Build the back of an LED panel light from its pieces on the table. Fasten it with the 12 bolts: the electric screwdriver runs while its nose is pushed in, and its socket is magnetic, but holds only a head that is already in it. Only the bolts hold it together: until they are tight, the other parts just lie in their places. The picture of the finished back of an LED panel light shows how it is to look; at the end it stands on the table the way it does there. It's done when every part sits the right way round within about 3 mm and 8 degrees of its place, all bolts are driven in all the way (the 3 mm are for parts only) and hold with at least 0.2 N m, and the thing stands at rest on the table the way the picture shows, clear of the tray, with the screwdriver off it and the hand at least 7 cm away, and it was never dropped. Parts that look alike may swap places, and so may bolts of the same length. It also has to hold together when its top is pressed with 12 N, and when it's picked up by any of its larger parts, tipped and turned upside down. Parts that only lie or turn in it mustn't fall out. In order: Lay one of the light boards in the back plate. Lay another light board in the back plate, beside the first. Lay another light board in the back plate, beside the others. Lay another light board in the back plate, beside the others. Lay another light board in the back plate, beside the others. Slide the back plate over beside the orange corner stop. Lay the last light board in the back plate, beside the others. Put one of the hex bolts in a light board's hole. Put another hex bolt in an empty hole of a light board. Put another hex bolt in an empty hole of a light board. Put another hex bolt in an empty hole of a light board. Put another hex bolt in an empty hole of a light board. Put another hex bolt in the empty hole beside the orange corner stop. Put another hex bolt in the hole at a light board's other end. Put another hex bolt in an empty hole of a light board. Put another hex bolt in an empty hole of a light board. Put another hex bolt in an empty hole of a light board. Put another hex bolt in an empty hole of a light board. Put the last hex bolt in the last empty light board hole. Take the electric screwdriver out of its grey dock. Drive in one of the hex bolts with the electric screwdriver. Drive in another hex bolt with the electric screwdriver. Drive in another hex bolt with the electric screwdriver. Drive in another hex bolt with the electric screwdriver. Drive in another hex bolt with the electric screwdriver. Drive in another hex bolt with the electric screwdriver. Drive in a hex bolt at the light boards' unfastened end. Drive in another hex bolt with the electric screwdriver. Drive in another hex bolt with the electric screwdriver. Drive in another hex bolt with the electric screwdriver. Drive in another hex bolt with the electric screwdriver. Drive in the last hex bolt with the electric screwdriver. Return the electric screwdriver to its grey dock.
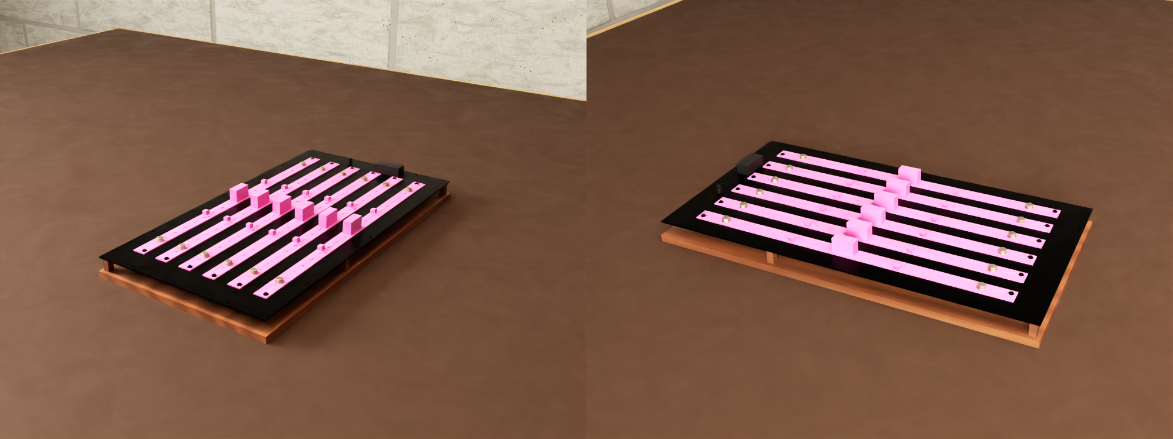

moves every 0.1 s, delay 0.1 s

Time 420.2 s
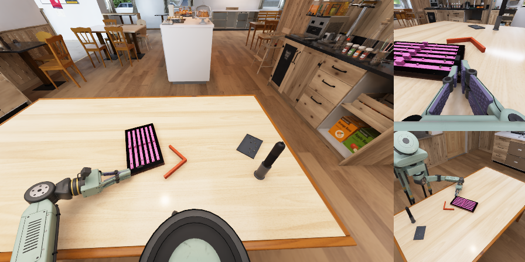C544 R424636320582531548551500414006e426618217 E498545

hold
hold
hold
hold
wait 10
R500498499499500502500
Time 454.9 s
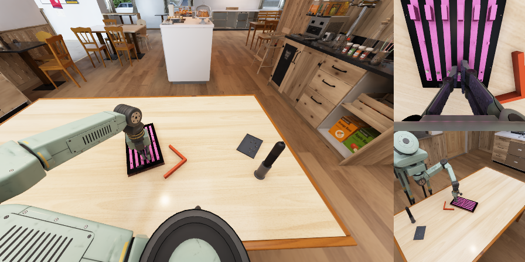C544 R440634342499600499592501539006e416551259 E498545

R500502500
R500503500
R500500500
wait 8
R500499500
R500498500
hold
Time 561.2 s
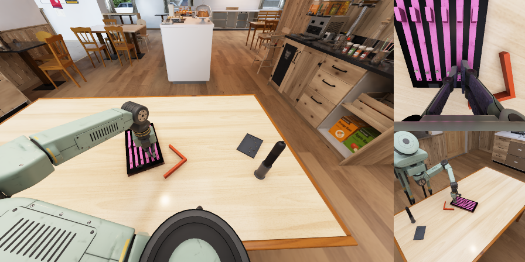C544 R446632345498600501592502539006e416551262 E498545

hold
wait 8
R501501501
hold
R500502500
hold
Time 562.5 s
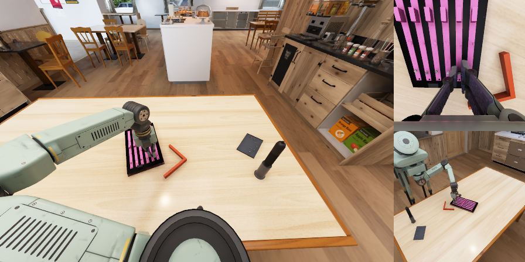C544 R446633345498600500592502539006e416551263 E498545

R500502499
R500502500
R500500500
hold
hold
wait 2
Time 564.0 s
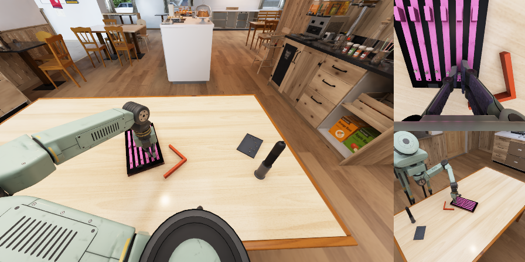C544 R446633345498600500592502539006e416551263 E498545

hold
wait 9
R500501500500500499500
hold
R499500500501500499500
R499500500501500499500
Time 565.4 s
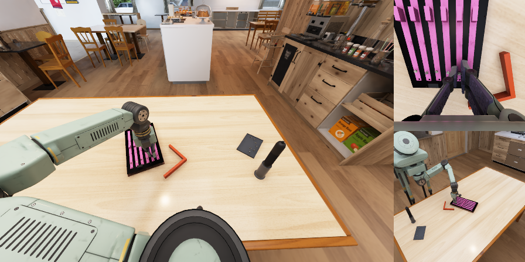C544 R446633345499600501592501539006e416552262 E498545

hold
R500500500
hold
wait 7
R500500500500500499500
R500500500501500498500
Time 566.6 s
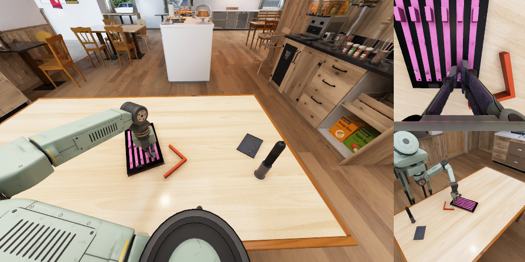C544 R446633345500600501592500539006e416552262 E498545

hold
R500501499
R500502500
R499502500
R499502500
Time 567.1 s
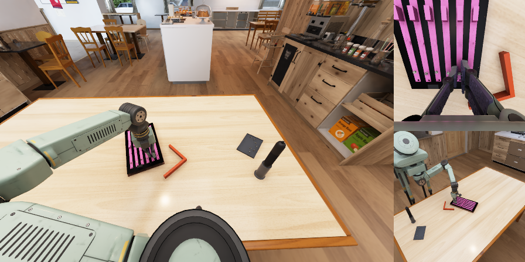C544 R446633345501600502592498539006e415553261 E498545

R500500500
hold
hold
hold
hold
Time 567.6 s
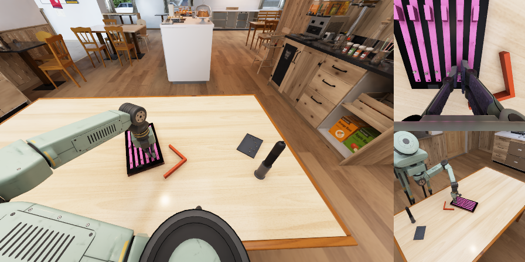C544 R446633345501600502592498539006e415553261 E498545

hold
hold
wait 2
R499499500
R499497500
hold
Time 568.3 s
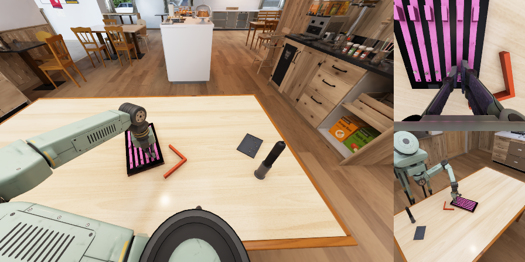C544 R446633345501600502592498539006e415552260 E498545

hold
hold
hold
hold
hold
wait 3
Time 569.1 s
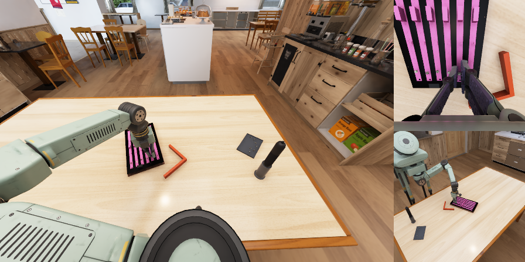C544 R446632345501600502592498539006e415552260 E498545

hold
hold
R500500501499500499500
R500501501498500499500
R500501501
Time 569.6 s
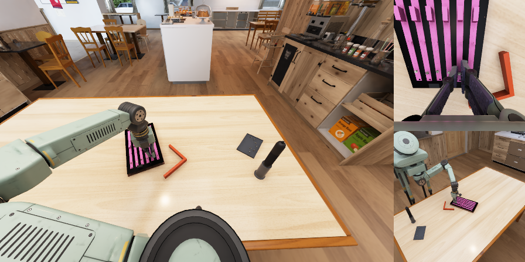C544 R446632345502600501592498539006e415553261 E498545

hold
hold
hold
hold
hold
hold
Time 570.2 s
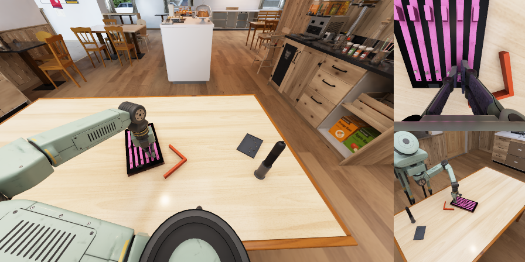C544 R446633345502600500592498539006e415553262 E498545

hold
hold
hold
hold
R500501500
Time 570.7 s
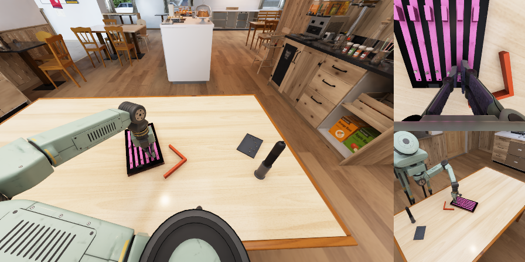C544 R446633345502600500592498539006e415553262 E498545

hold
R500502500
R499502500
R500502500
R500502500
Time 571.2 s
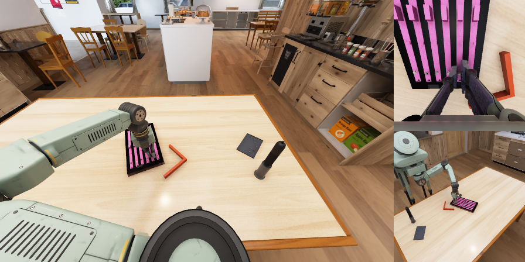C544 R446633345502600500592498539006e415553262 E498545

R501502500
R501502500
hold
R500500500
hold
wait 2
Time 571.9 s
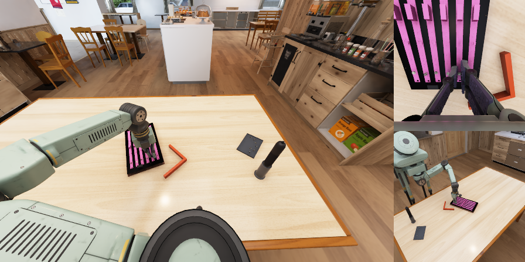C544 R446634345502600500592498539006e415553262 E498545

hold
hold
hold
hold
R500500500500500500503
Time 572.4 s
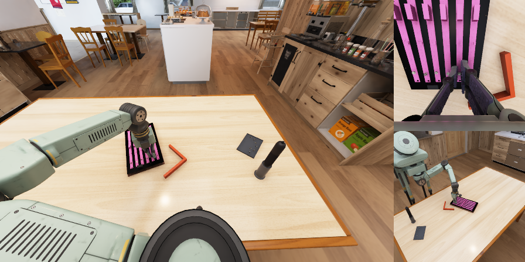C544 R446634345502600500592498539006e415553262 E498545

hold
hold
hold
hold
hold
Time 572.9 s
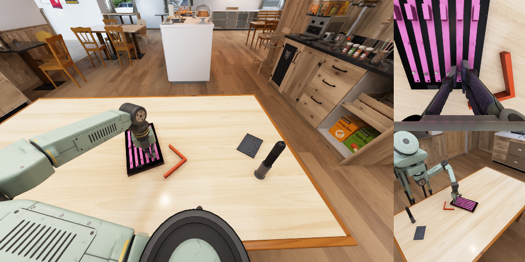C544 R446634345502600500592498539008e415553262 E498545

R500500500500500500503
hold
hold
hold
hold
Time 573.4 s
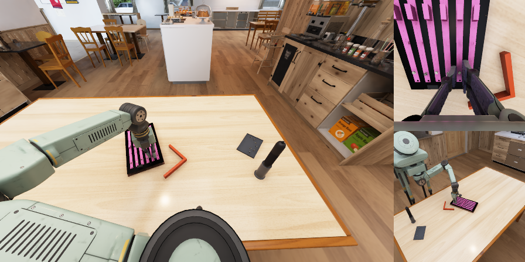C544 R446634345502600500592498539011e415553262 E498545

hold
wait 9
R500498500
R501496500
R505493501500504500507
R514490502500510500500
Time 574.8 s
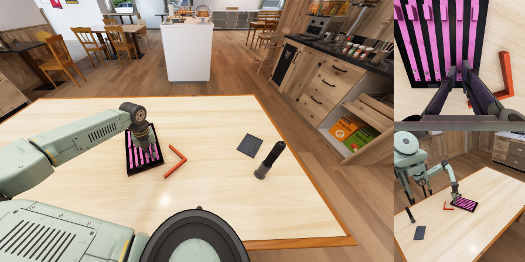C544 R447632345502600500593498537014e416552262 E498545

R525488503500518500500
R535489504500525500500
R542489505500530500500
R544491506500531500500
R545492508500532500500
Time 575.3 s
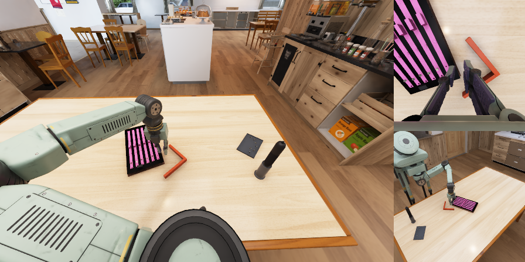C544 R463627347502600500600498498018e417551269 E498545

R545492509500533500500
R544493509500532500500
R545495510500533500500
R545497511500532500500
R546496510500532500500
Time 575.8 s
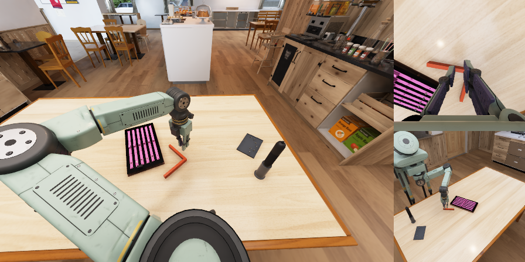C544 R490623352500600498577499436018e426552291 E498545

R547496509500533500500
R546497509500532499500
R546499509500533499500
R545500510501533499500
R547502509501533500500
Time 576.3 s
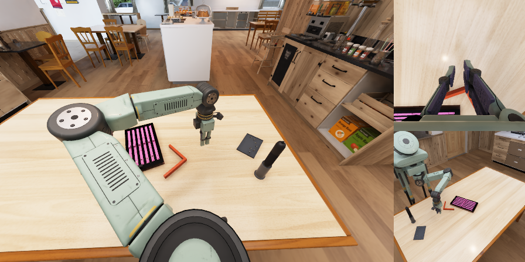C544 R515622358500600498525498403018e439555310 E498545

R548503508501532500500
R547504508500532499500
R546505508500532499500
R546506509501532499500
R548507509501533499500
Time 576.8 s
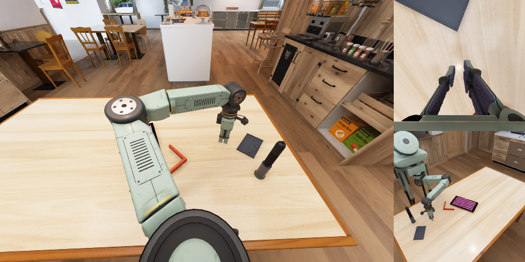C544 R540624362499600499465498406018e459560326 E498545

R548509508501532500500
R548510507501532500500
R547511507501532499500
R546512509500532499500
R543513510500531499500
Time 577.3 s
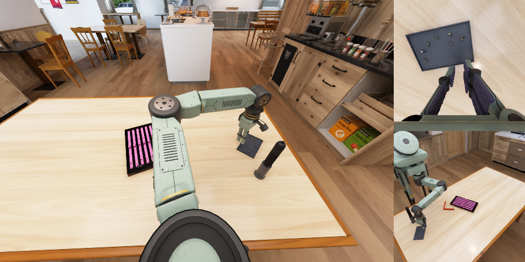C544 R566630367499600499418498443018e482566336 E498545

R543513508501529499500
R537511505501524499500
R527507503501518499500
R515503503501511500500
R506500502
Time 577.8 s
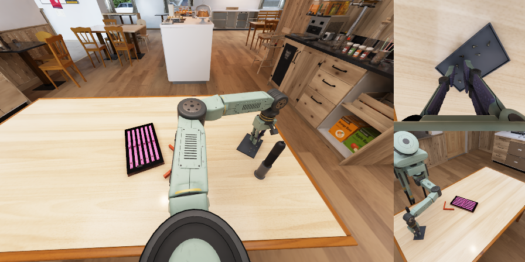C544 R583634370499600500402499480018e499570338 E498545

hold
hold
R499500500500500499500
hold
R500500500
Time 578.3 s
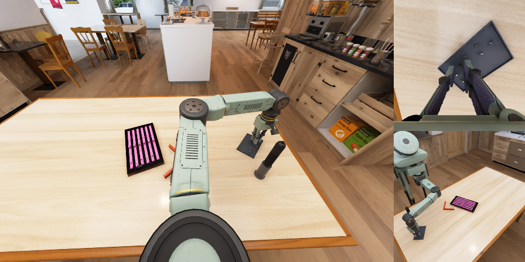C544 R583634370500600500402500481018e499570338 E498545

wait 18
R500500500500500500492
R499502500500499500500
R498505499500497500500
R499506499
R500505500
